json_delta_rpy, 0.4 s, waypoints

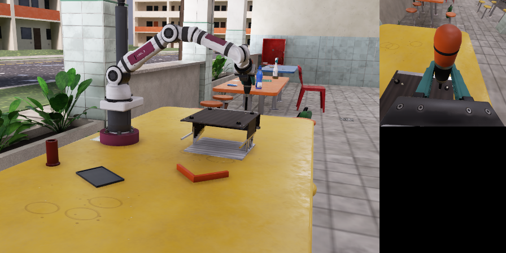R 518 195 1034, 0 87 -50, 100 0 0, 34. Camera 773 -1317 1193, -31 92 -23, 94 33 3

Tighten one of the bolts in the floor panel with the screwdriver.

{"arm": {"position": {"x": 0.3, "y": -0.5, "z": -5.0}, "rotation": {"roll": -0.2, "pitch": -0.1, "yaw": 0.6}, "grip": 0.02}}
